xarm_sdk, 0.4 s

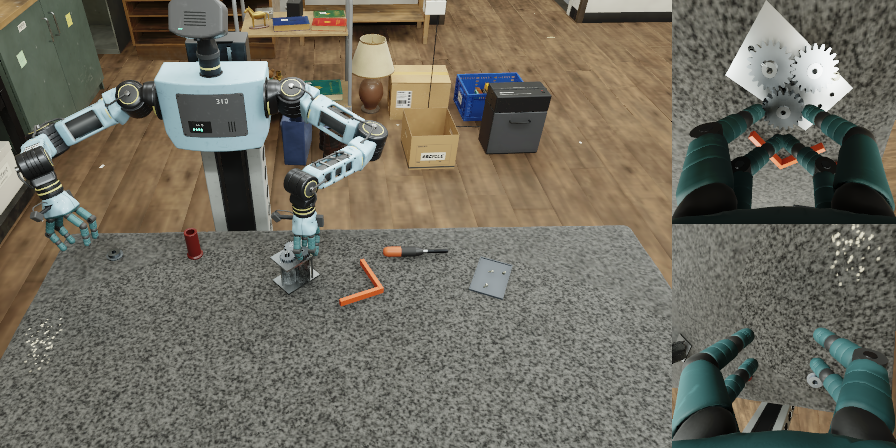R 503 -310 206, 23 28 -93, -12 -94 -32, 59, tips 19 -38 131, 19 38 131, -19 38 131, -19 -38 131. L 463 284 124, 1 5 -100, -98 18 0, 36, tips 19 25 130, 19 -27 131, -19 -6 130, -19 4 130. Base. Camera 1596 346 1146, -77 1 -63, 2 100 0
right.set_servo_cartesian([503.5, -309.6, 206.0, -161.2, -10.7, -11.1])
right.set_gripper_position(451)
right.move_thumb(18.6, -37.7, 131.1)
right.move_index(18.6, 37.7, 131.2)
right.move_middle(-18.6, 37.6, 130.9)
right.move_ring(-18.6, -37.6, 130.8)
left.set_servo_cartesian([462.9, 284.2, 123.5, -179.9, 3.0, -100.5])
left.set_gripper_position(274)
left.move_thumb(18.8, 25.4, 130.1)
left.move_index(18.6, -26.8, 130.6)
left.move_middle(-18.6, -5.5, 130.3)
left.move_ring(-18.6, 3.9, 130.5)
base.move(0.0, 0.0, 0.0)

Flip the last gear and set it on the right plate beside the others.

right.set_servo_cartesian([503.4, -309.6, 206.0, -161.1, -10.6, -11.1])
right.move_thumb(18.6, -37.5, 131.1)
right.move_index(18.6, 38.0, 131.2)
right.move_middle(-18.6, 38.5, 130.9)
right.move_ring(-18.6, -37.5, 130.8)
left.set_servo_cartesian([462.8, 284.1, 123.9, -179.8, 3.0, -100.5])
left.set_gripper_position(162)
left.move_thumb(18.3, 1.6, 121.3)
left.move_index(23.6, 12.1, 111.6)
left.move_middle(-18.6, 27.4, 106.3)
left.move_ring(-18.6, -29.9, 104.6)
base.move(0.0, -0.2, 0.0)
